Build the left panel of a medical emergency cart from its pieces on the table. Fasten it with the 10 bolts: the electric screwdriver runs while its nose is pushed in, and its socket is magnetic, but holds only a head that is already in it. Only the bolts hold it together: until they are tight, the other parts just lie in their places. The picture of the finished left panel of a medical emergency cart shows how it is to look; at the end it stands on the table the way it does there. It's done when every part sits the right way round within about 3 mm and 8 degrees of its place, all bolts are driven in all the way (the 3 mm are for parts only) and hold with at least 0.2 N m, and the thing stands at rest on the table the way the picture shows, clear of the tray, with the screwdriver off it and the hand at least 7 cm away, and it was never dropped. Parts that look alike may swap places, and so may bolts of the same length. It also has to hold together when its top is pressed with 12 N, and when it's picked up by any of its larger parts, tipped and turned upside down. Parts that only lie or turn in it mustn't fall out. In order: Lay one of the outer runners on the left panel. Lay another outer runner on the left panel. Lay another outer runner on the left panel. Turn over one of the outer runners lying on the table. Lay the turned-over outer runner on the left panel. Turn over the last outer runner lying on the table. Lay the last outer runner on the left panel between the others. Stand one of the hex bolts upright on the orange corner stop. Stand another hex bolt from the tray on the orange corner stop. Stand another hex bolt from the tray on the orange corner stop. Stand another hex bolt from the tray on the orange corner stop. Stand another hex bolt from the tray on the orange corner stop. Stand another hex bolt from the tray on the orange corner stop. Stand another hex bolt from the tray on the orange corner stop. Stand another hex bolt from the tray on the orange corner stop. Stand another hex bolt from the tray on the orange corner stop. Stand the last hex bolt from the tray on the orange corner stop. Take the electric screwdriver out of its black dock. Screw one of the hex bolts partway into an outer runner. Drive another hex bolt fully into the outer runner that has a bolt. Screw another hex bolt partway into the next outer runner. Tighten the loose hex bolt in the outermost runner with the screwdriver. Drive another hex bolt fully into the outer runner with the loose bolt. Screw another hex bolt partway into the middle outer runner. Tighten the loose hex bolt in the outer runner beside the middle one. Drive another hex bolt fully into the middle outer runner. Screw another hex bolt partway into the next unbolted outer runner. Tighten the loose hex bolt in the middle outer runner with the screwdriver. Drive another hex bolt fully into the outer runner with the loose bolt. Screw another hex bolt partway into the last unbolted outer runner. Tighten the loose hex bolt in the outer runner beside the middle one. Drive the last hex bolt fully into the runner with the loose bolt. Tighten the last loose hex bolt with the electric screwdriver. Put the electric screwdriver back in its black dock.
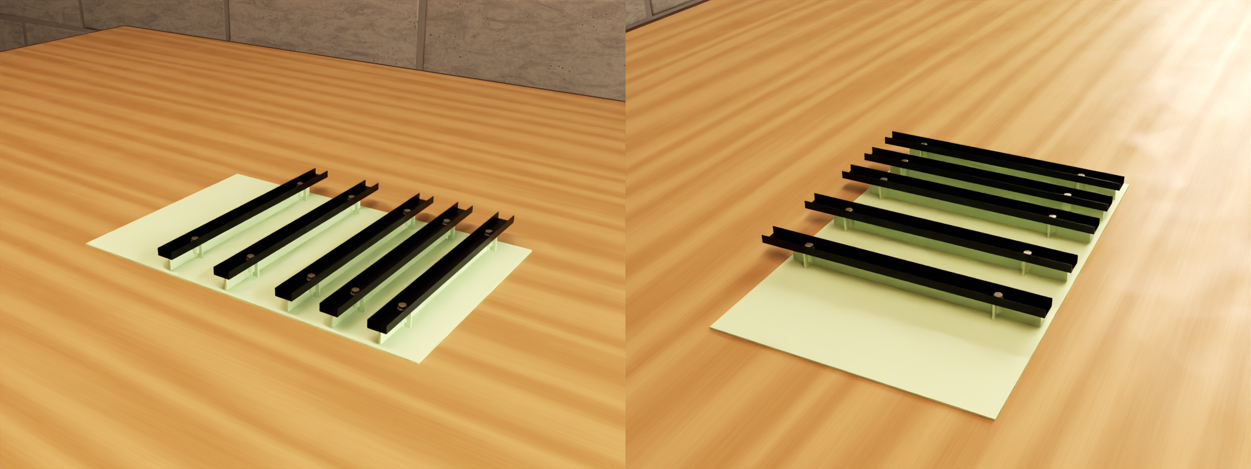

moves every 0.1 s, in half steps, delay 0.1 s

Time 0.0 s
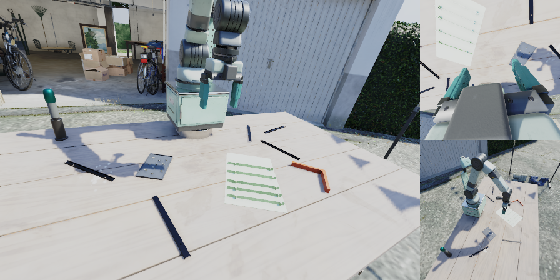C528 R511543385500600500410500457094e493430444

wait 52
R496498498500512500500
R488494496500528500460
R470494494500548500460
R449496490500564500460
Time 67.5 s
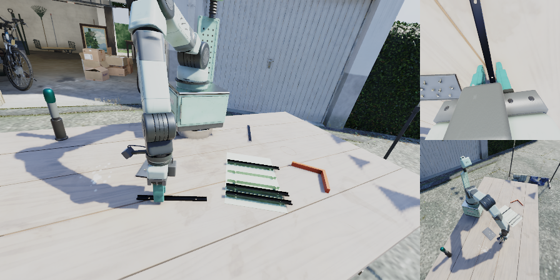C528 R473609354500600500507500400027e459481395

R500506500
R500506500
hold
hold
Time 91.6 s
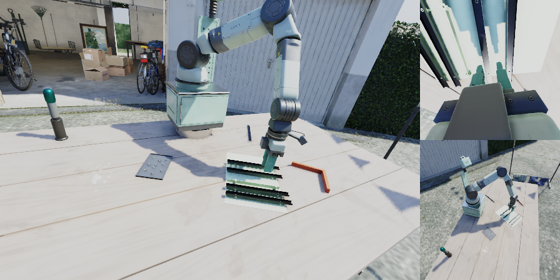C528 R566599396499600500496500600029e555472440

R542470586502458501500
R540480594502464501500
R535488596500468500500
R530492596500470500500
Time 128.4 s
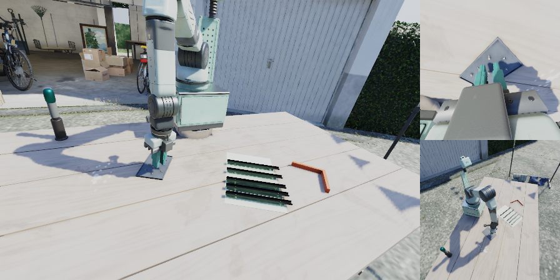C528 R463604389490599509436500423017e466467401

R499504502
hold
hold
hold
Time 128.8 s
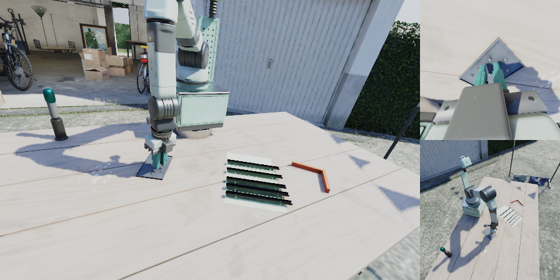C528 R463605389490599509436500423017e467467401

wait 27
R498504499
R499516497
R499524497
R498518499
R498506499
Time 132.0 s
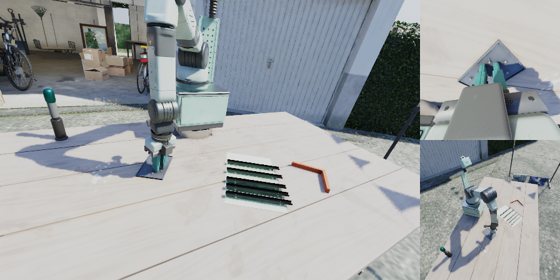C528 R463609389490599509436500423017e468471398

hold
hold
R500500500
hold
hold
hold
R500500500500500500497
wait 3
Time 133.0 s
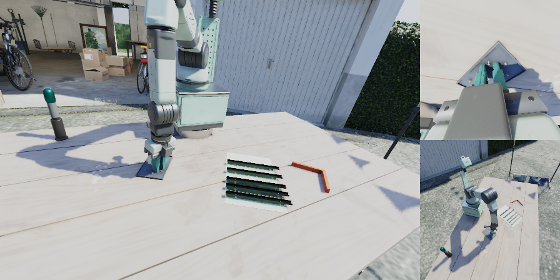C528 R463609388490599509436500423014e468471398

R500500500500500500497
hold
R500500500500500500497
hold
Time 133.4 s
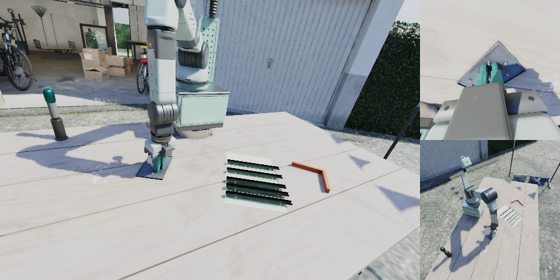C528 R463609388490599509436500423011e468471398

R500500500500500500497
hold
hold
R500500500500500500507
hold
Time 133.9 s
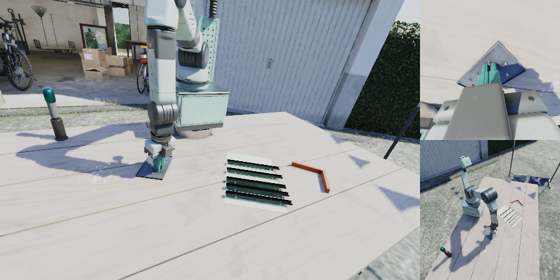C528 R463609388490599509436500423005e468471398

hold
hold
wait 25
R500496500
R499476502500498500500
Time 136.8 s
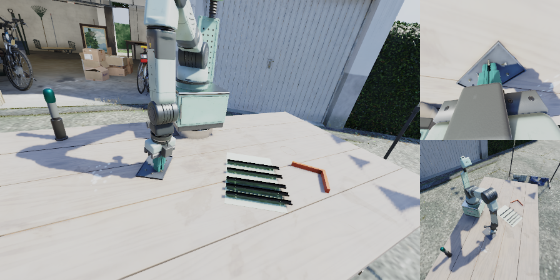C528 R463609388490599509436500423005e468470399

R503456499501492503500
R519450489504468511500
R538456481508444520500
R555466474508436524500
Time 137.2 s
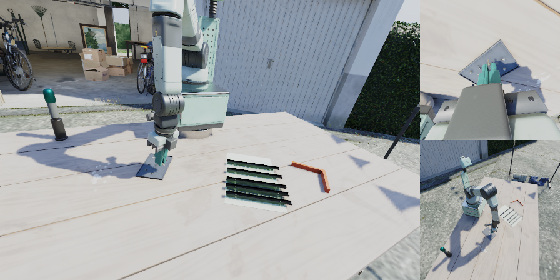C528 R467599386480598508456498410005e475463402

R569476470504438524500
R581480471501440525500
R587482474499446524500
R589486475497450523500
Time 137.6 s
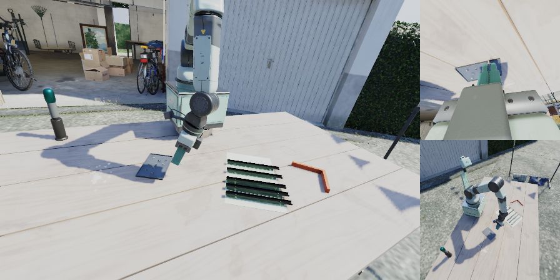C528 R482595381463593498495496400005e494462403

R593490475496452521500
R596492483495456520500
R601492490493458519500
R605492492491458518500
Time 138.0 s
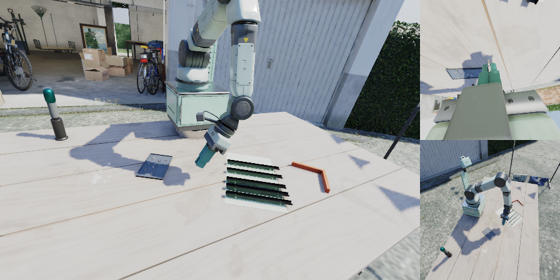C528 R506592376452585478535495406005e520465410

R605492492489460517500
R606494495489462517500
R607498496489464517500
R608498498487464516500
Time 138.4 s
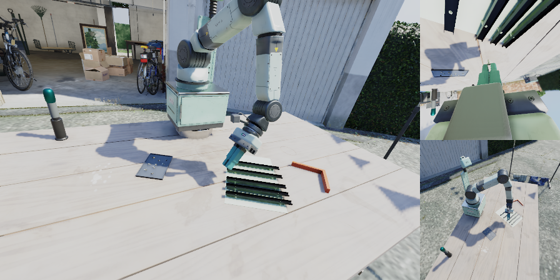C528 R529591375450576457561495421005e536470418

R608498503487464513500
R606498506485466513500
R604496512485466513500
R603496513485466513500e548532542
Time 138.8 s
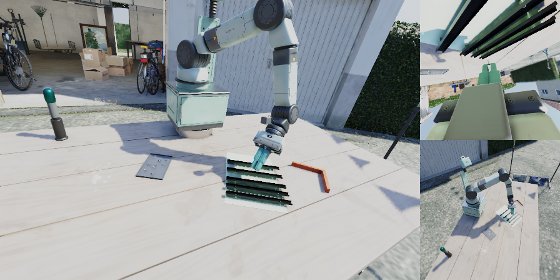C528 R550590376456566439578495438005e547475425

R606498515483468512500
R608498521482468509500
R606498524482466509500
R600500528482468509500
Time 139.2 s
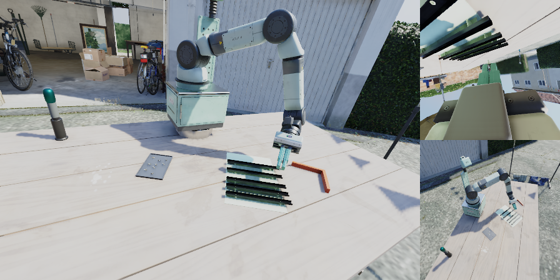C528 R576589380470553420593496463005e561485438

R602502533480468508500
R602502533479468505500
R603502536479468505500
R601506539478466504500
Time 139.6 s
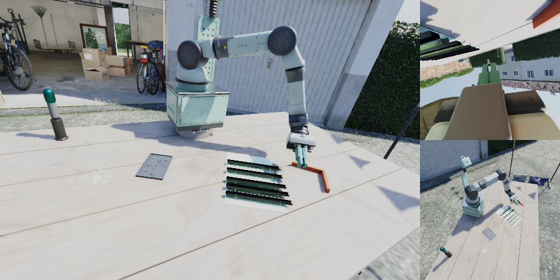C528 R599590388488538408599498486005e569495451

R597510539476466504500
R591514541477466502500e519562547
R584516542478468500500
R570518535483476498500
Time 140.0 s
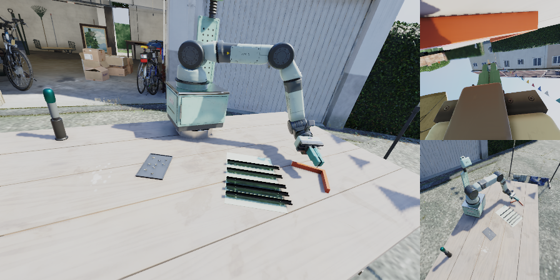C528 R617592395508523403600499508005e573506460

R557522529489484499500
R536526513
R515526501
R506520496
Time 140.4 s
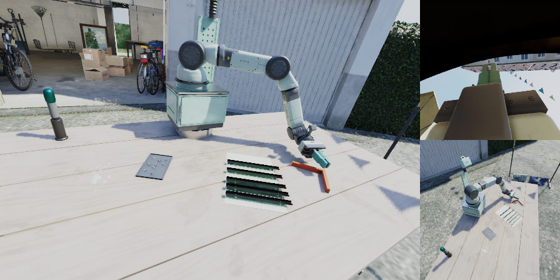C528 R628597400518517403598500518005e574518466

R503512495
R501508494
R500504496
hold
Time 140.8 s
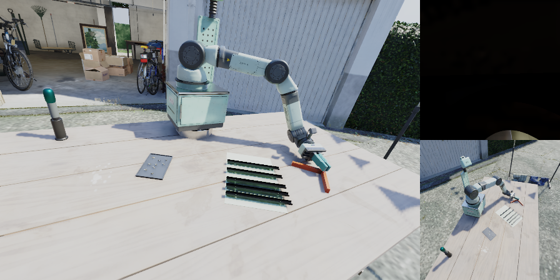C528 R628600399518517403598500518005e574522465

R500502500
hold
R500500500
hold
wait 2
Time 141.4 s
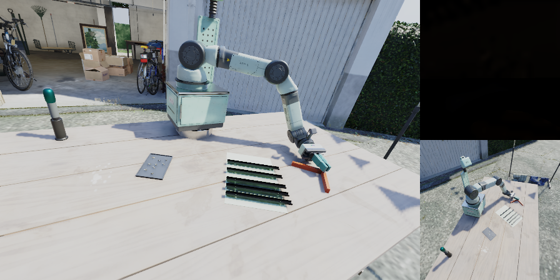C528 R628600399518517403598500518005e574522465

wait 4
R502500501
R504500500
R504500500
hold
hold
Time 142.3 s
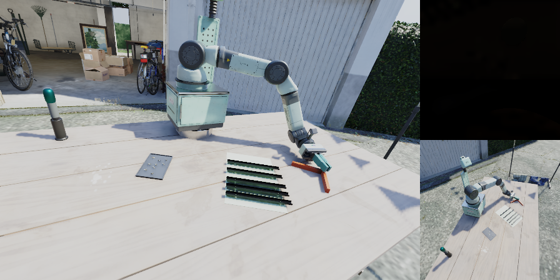C528 R629600399518517403598500518005e574522465

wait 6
R500500500500500500514
R500500500500500500506
hold
R500500500500500500497
hold
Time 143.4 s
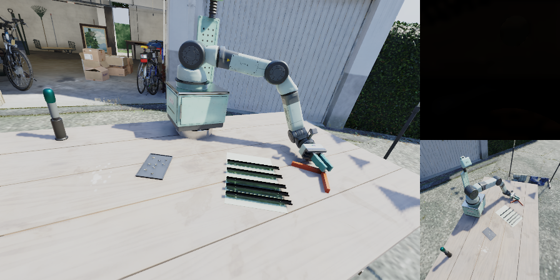C528 R629600399518517403598500518013e574522465

hold
R502500501500500500497
hold
hold
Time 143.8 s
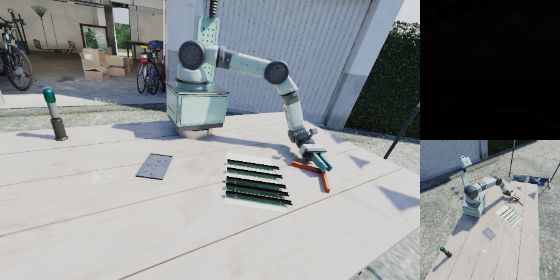C528 R629600399518517403598500518017e574522465

hold
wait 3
R500500500500500500503
hold
hold
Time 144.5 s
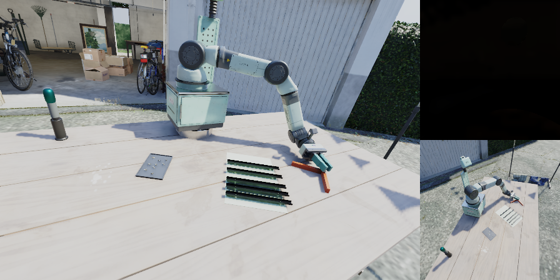C528 R629600399518517403598500518016e574522465

R500500500500500500497
hold
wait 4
R500500500500500500503
hold
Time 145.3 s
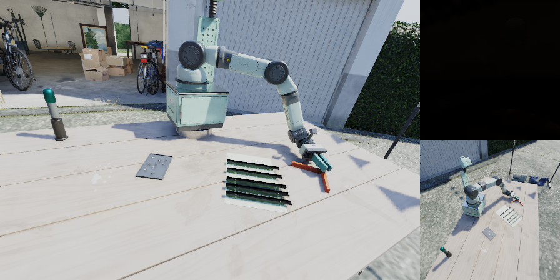C528 R629600399518517403598500518014e574522465

R500500500500500500497
hold
hold
hold
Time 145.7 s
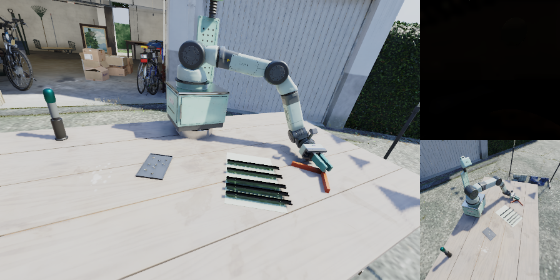C528 R629600399518517403598500518011e574522465

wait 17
R499496502
R496478509
R491462513503506499506
R476460504515526492500
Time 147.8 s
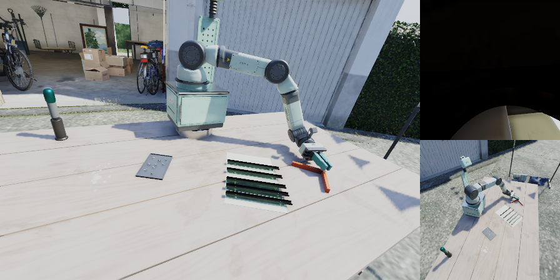C528 R629598400518517403598500518011e574520466

R457466487527548487500
R439474474531560482500
R428482466533566479500
R422486463530566477500
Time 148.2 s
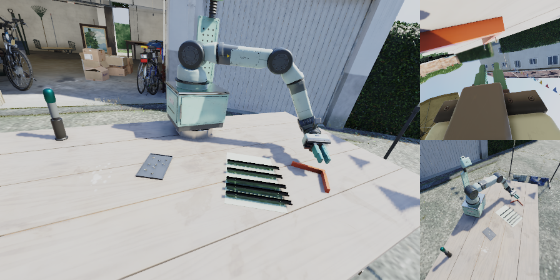C528 R620590398491532406599490487017e573509459

R420486464525562477500
R411488462521564477500
R410488466519564476500
R412490470516560477500
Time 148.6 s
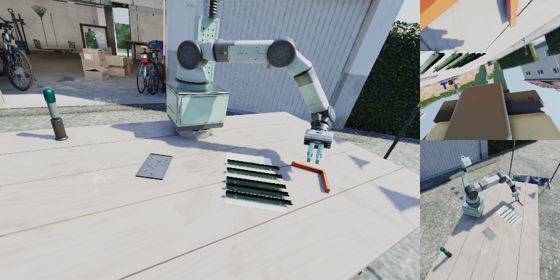C528 R600587390455556430574480436017e566499441

R408488470513560478500
R408492474511558479500
R409496477508558479500
R407498480506558479500
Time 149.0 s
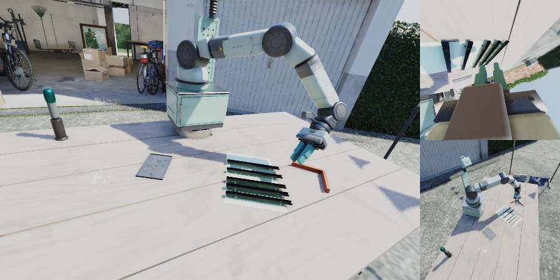C528 R583585384442569456541477411017e558491430

R409498481504556479500
R412500483503556481500
R413500486503558481500e429468445
R414498488503558481500
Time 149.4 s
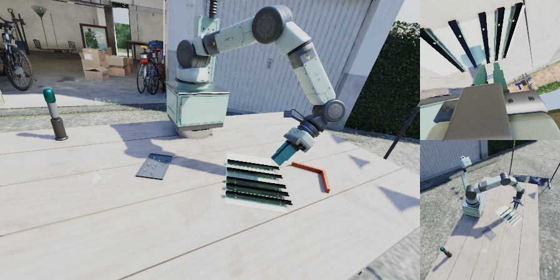C528 R560585380442580488489477403017e541480415

R416496489500556482500
R412498492497558483500
R411502494496560485500
R413504495497560487500
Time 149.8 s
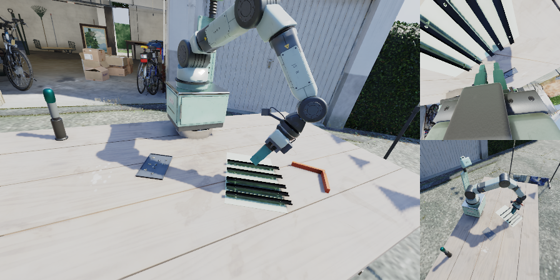C528 R543585378451587508451481415017e528474409

R414506497497560487500
R411504498496562487500
R415504500495562488500
R420504503494562490500
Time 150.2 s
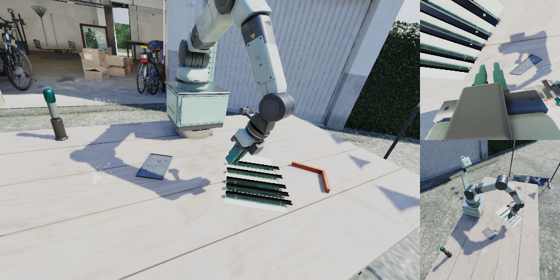C528 R522586378471592526413486452017e507467403

R421504505493564492500
R421506505493564492500
R418506504493566492500
R421508505492566494500
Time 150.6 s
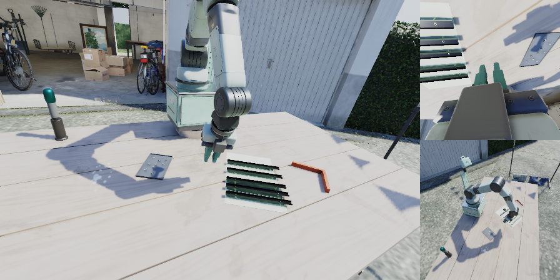C528 R504587379491595530400491500017e491462403

R419510506493570496500
R424508509493568496500e424490509
R424508509492570498500
R428508506494572499500
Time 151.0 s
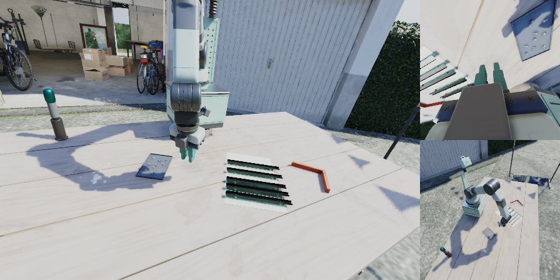C528 R486589380509597524414495551017e475460405

R430510505495574502500
R436512508495574502500
R436514511495576502500
R443516507496574504500
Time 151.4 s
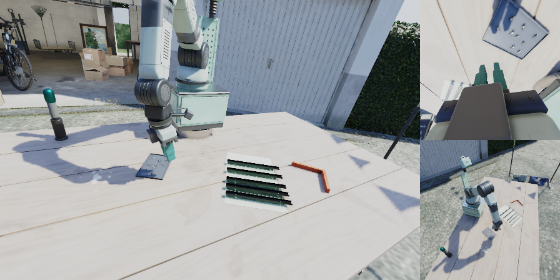C528 R471591382519598511456498590017e463459408

R446520504497578505500
R456524503497574505500
R462526501497572505500
R470524501500560504500
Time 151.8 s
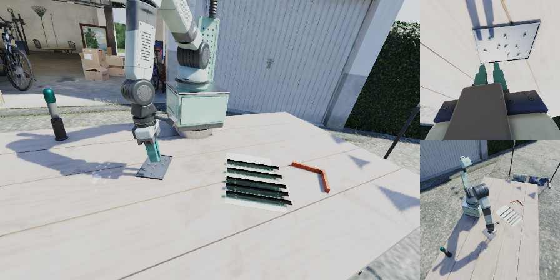C528 R460596383518598498512500599017e455461409

R479524501500546504500
R487524500501526503500
R491526500
R496522500
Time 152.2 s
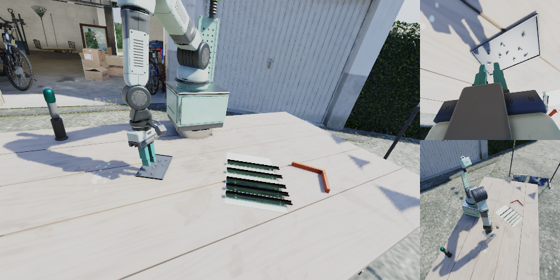C528 R456601383514599494540500592017e452464408

R497514501
R500510500
R500506500
R500504500
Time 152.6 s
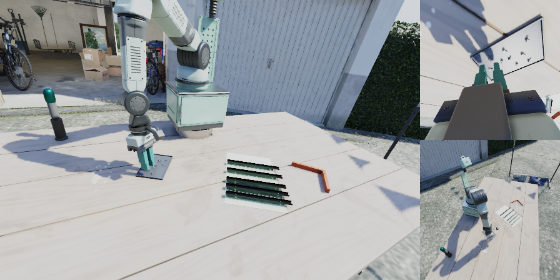C528 R456605383514599494540499592017e450468406

hold
hold
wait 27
R502502501
R502512501
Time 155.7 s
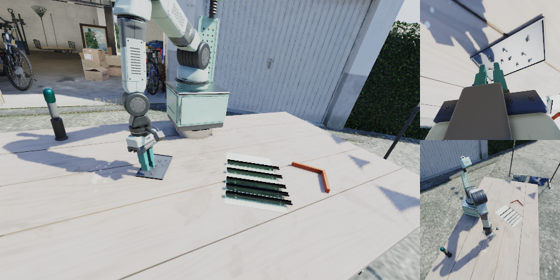C528 R456605383514599494540500592017e450468406

R501522503
R499518502
R500508500
hold
